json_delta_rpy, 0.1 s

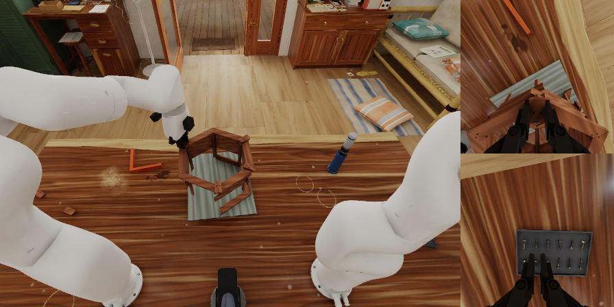R 246 -697 65, -4 -19 -98, -98 18 1, 8. L 485 152 202, 0 0 -100, 90 -43 0, 21. Camera -83 -3 804, 64 -2 -77, -4 -100 0

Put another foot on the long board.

{"right": {"grip": 0.10}, "left": {"position": {"x": -0.4, "y": -0.2, "z": -1.4}, "grip": 0.00}}
